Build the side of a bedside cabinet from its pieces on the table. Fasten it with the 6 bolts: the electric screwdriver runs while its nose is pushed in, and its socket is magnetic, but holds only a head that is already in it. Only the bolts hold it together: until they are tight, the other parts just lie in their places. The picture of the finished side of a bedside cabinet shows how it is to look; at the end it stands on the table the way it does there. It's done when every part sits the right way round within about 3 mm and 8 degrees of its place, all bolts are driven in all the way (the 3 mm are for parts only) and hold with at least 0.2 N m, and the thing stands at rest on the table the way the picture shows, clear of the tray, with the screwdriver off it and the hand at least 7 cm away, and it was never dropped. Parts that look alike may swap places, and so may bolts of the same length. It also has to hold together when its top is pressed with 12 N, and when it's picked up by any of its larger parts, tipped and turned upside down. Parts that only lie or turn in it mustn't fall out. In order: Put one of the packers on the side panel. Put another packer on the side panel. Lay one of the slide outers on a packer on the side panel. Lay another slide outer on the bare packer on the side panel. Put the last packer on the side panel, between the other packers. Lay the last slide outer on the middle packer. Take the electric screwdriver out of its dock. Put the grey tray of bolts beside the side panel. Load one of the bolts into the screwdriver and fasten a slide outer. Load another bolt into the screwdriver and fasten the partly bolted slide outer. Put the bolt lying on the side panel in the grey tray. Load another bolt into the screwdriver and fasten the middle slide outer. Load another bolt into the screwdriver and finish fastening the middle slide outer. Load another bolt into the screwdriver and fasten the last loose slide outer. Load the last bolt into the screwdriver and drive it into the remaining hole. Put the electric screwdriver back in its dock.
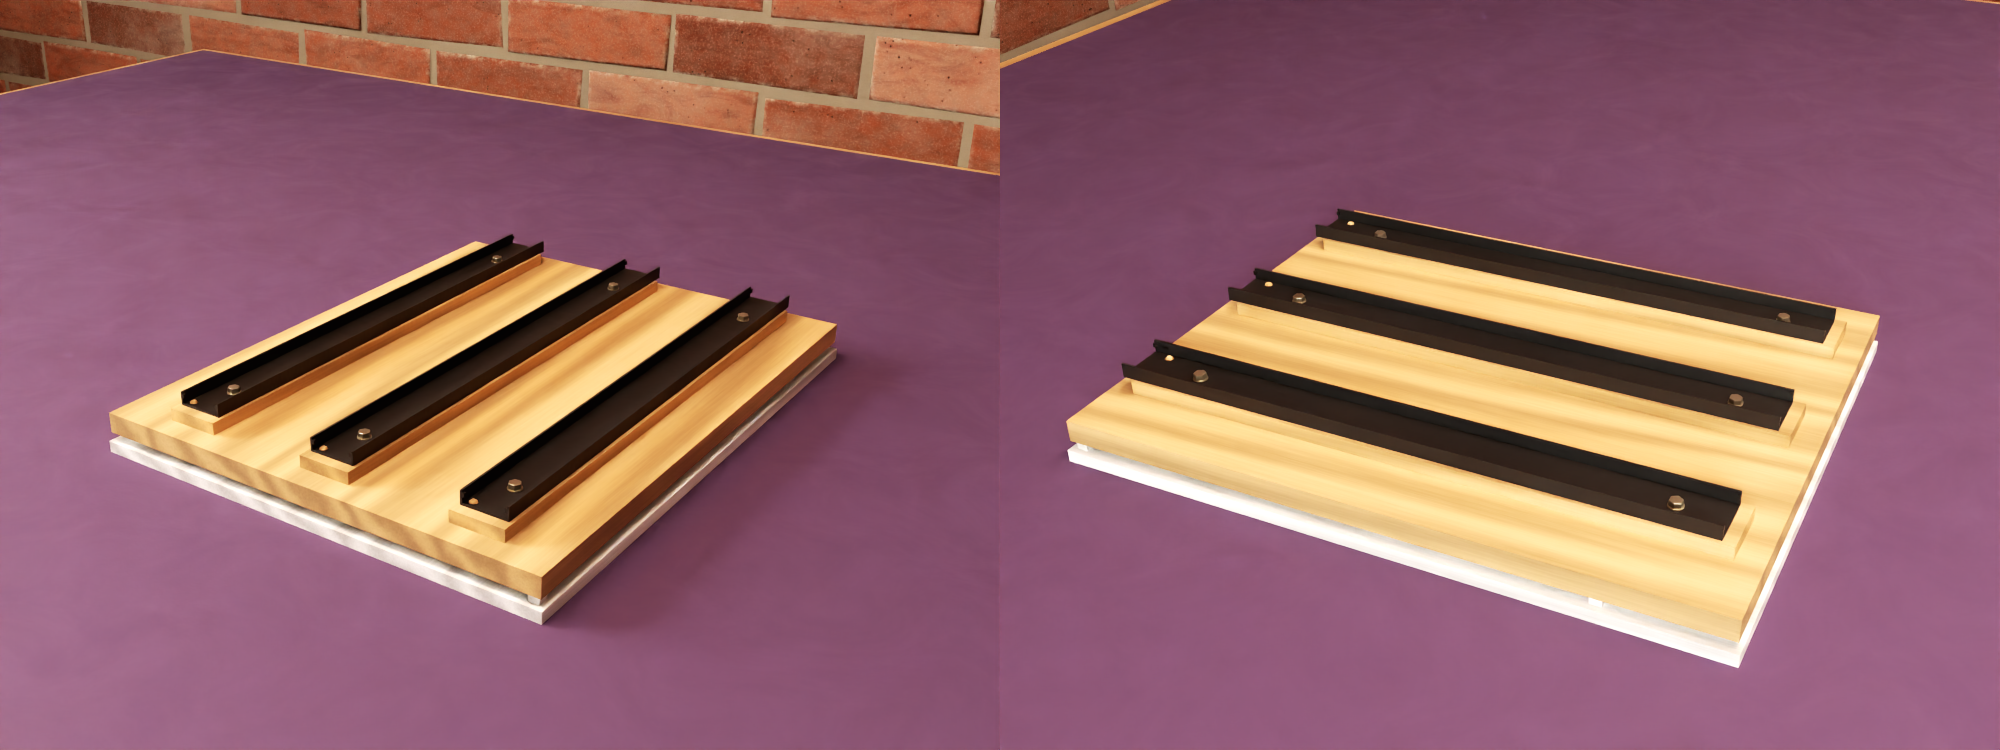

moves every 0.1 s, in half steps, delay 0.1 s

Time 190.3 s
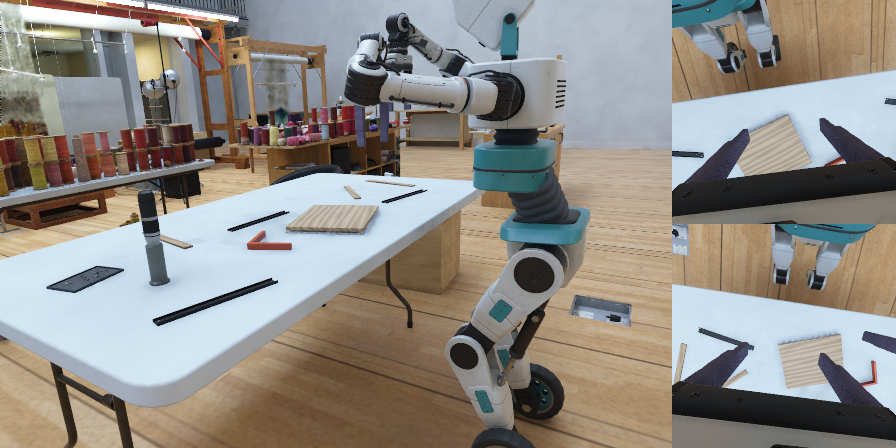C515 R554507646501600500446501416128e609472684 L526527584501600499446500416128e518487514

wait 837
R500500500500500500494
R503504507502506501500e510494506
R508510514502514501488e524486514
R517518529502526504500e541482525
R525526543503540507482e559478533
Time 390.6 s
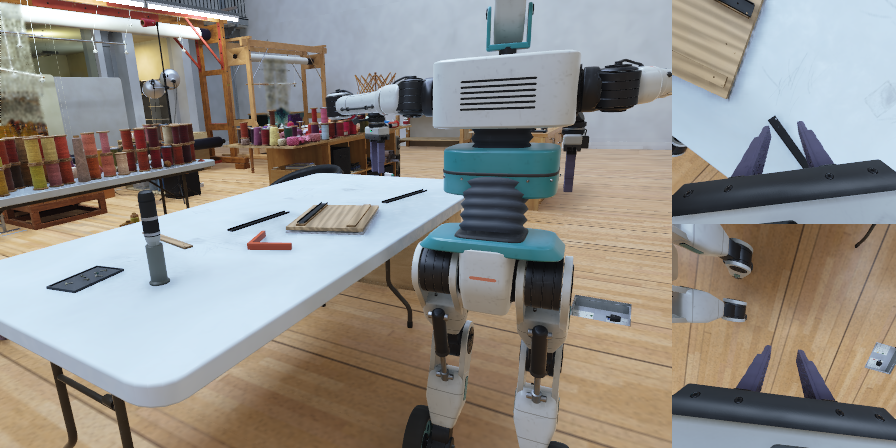C515 R681574603499600500543500590046e733493552 L540567699500600499467501594049e504501636

L504500500 B437501483
B440501484
R499500502 L497500501 B444501485
R498500503 L494500499 B450501487
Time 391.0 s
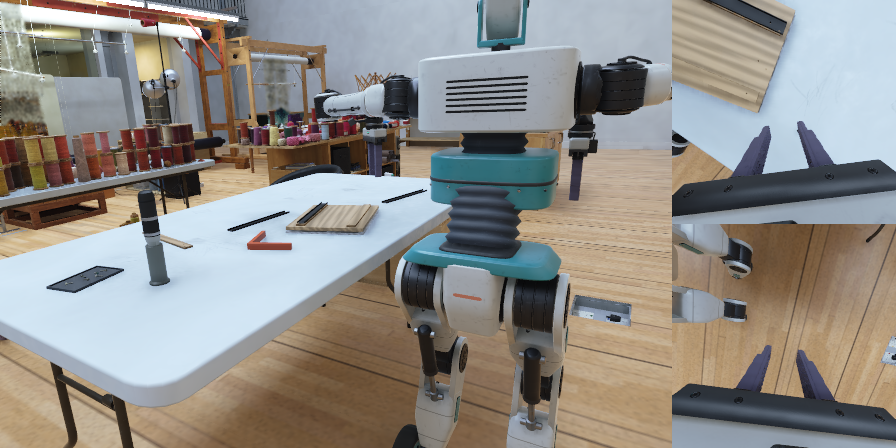C515 R671574574499600500549501587046e720493520 L536567677499600500472500596049e495501616

R497500505500498500500 L492500498 B459500489
R496502507 L491502499497498501500 B469500492
R496502507500498500500 L491502499 B479500494
R495502509 L488502500500498500500 B489500497
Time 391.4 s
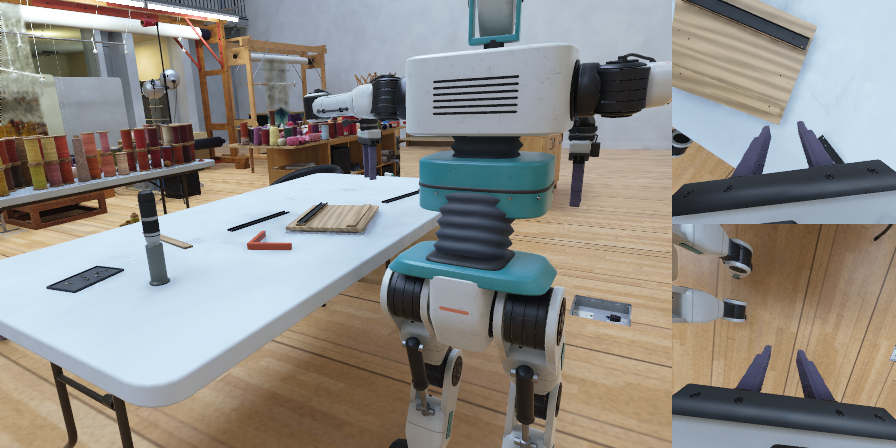C515 R663574558499600500550500586046e710493500 L530567664499600499474501597049e488500603

R495500509500498500500 L485502498
R497502510499498502500 L488502497500498500500
R497502505499498502500 L492502498
R497500501
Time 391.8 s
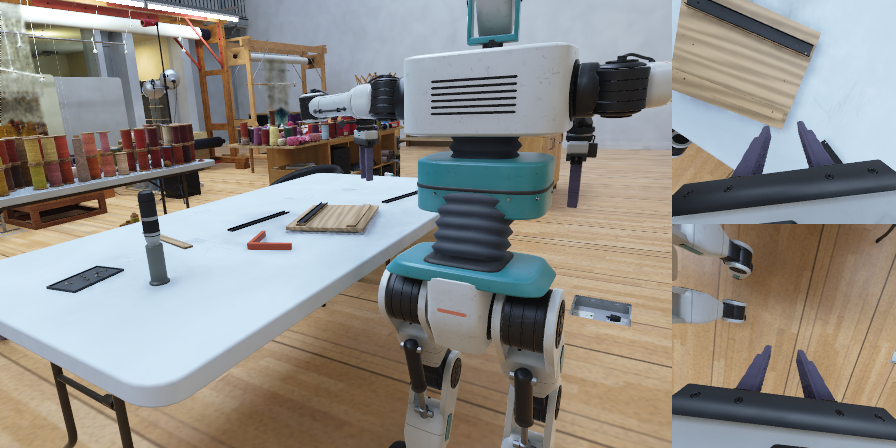C515 R662574558498600500549501587046e708493499 L527567662499600499473501596049e485500599

hold
hold
hold
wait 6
B500500501
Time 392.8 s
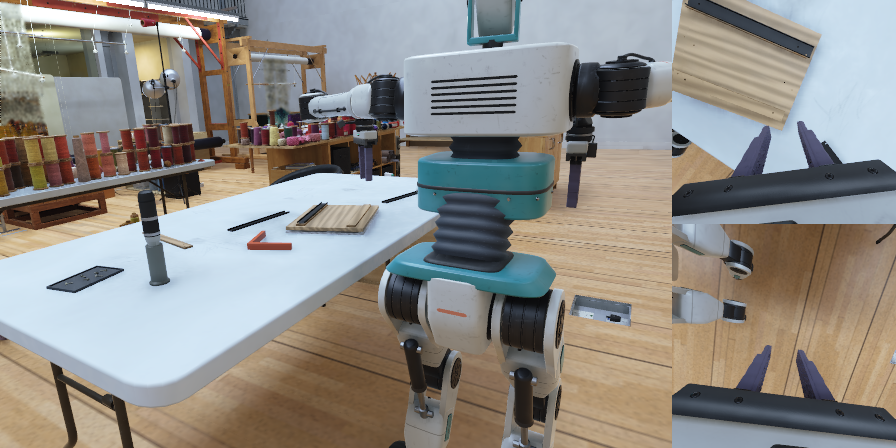C515 R661574558498600500549501587046e708493499 L527567662499600499473501596049e485500599

R498500503 L494500499 B503500508
R491500511500496500500 L478500494500496500500 B508500520
R482500522500492500500 L457502486500492500500 B514500534
R475500529500490500500 L442502479500490500500 B520501547
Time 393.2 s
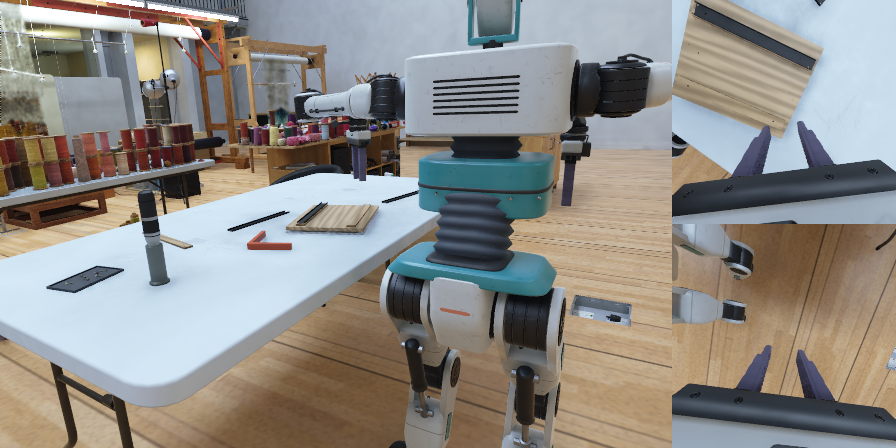C515 R659574565498600500544501590046e708493505 L518567660499600499467500594049e482500596

R472500530500488500500 L439500473498490499500 B524501558
R473502526500490500500 L447502472498490499500 B526502565
R478500517500492500500 L459500475500492500500 B528502569
R484500511500494500500 L470500480500494500500 B529502571
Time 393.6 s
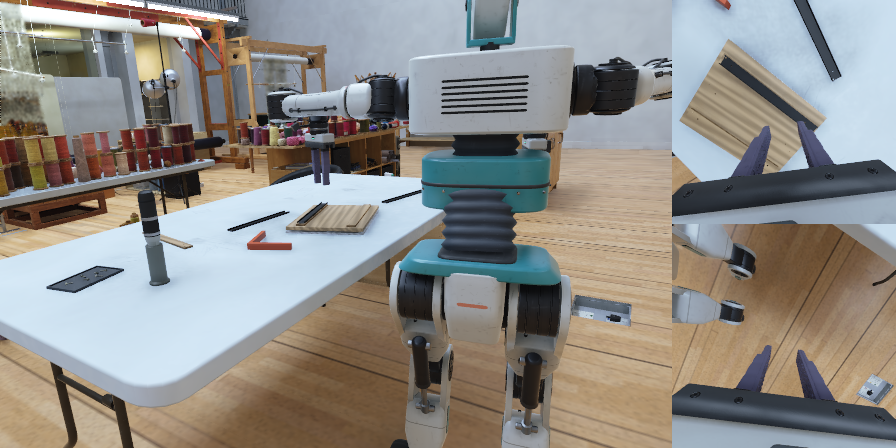C515 R643574593498600500519501598046e704494543 L482567649500600499444500583049e464498578

R491500506 L485500486 B528502570
L498500496 B526502565
R507498497 L509500508 B523501557
R516500493500504500500 L520500521500504500500 B519501547
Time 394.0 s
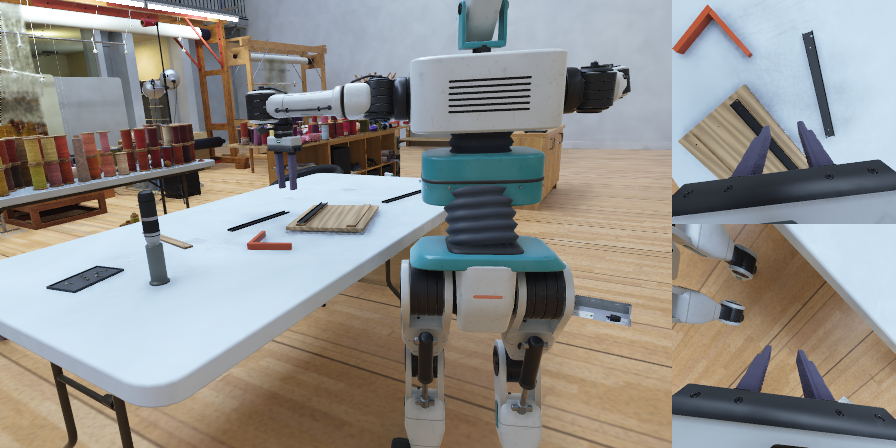C515 R625574616499600499496501600046e694494582 L455567634500600499426501568049e453498560

R525500489500508500500 L529498534500508500500 B514500535
R531500488502510501500 L535498542500510500500 B508500522
R536500487502512501500 L541498548499510502500
R537500485500510500500 L541498548499510502500
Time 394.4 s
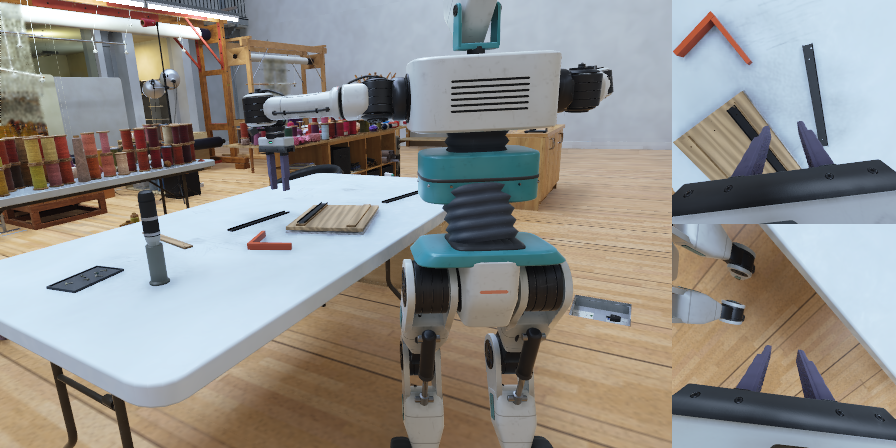C515 R622574623498600499493501600046e691494598 L452567635500600499424501565049e451499558

R531500488500508500500 L535500540500510500500
R518500494500506500500 L520502524
R505500496
R501500498 L501500503
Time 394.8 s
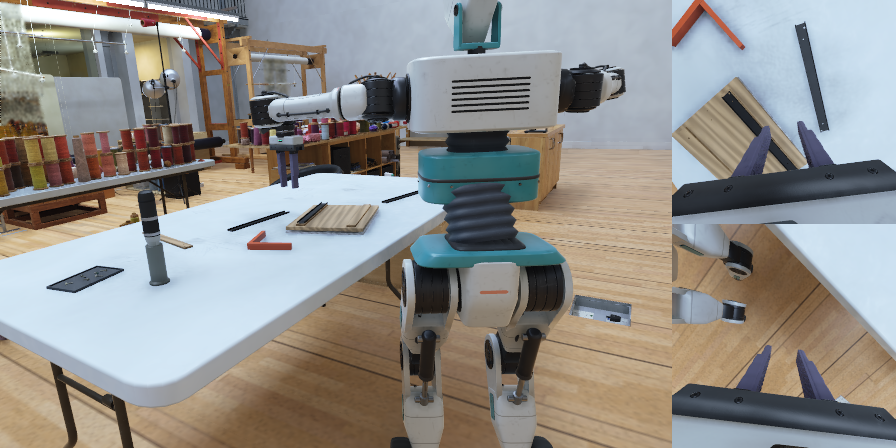C515 R627574621498600500498500600046e697494593 L458567642500600499428501569049e454501567

hold
L502500501
L502500501
hold
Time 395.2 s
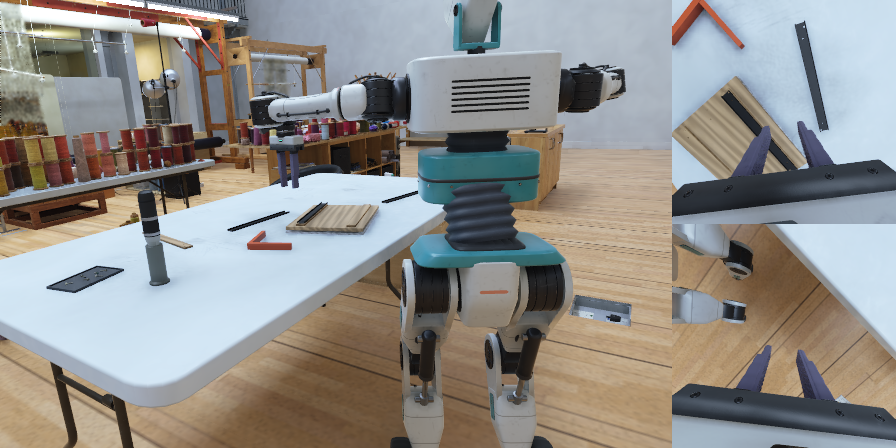C515 R627574621498600499498501600046e697494593 L459567642500600499428501569049e454501567

hold
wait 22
L491500499
L480500498500498500500
L465500493500496500500
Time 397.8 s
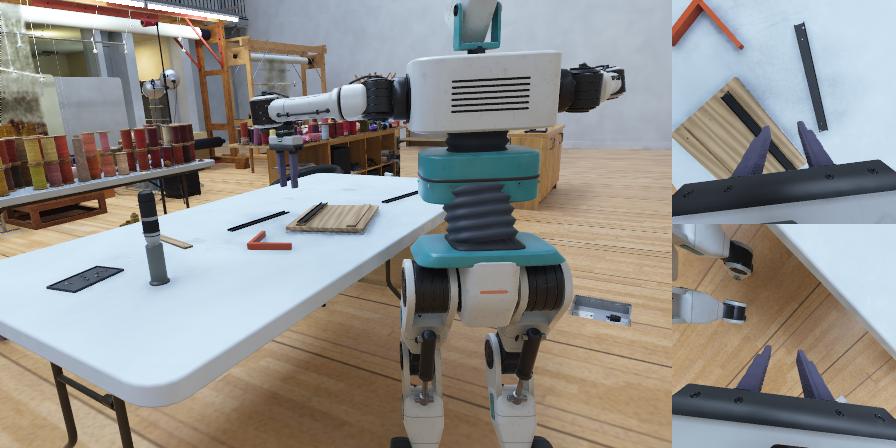C515 R627574621498600499498501600046e697494593 L457567642500600499428501569049e454501567

L450500491500494500500
L433500490500492500500
L425500489501492503500
L423500488501492503500
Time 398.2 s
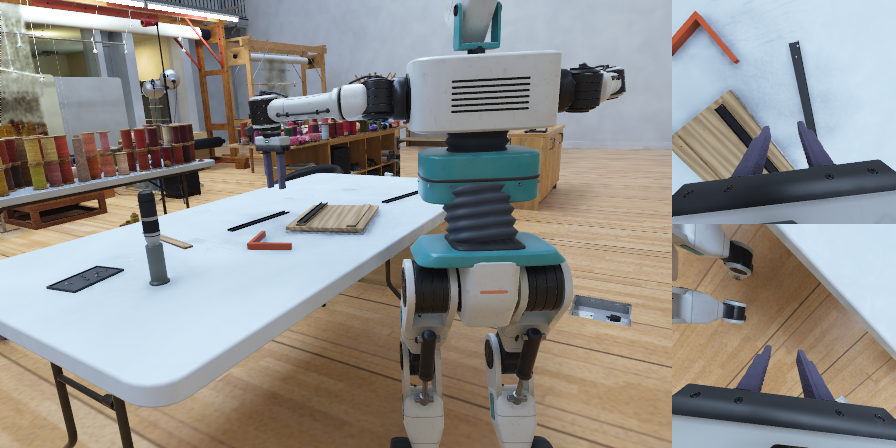C515 R627574621498600499498501600046e697494593 L445567640500600499424501565049e454501566

L423502488500490500500
L432508489500492500500
L444516492501494503500
L459522494501496503500
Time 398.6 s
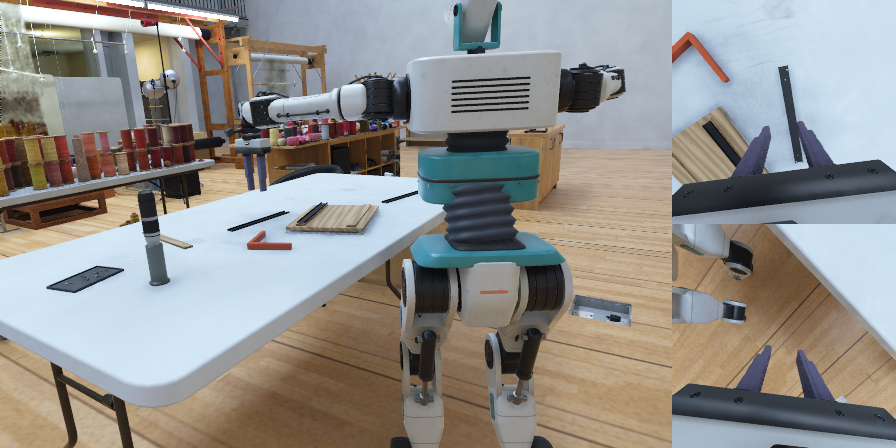C515 R627574621498600499498501600046e697494593 L429568638501600499420501560049e454501567

L476526497
L490524501
L497520501
hold
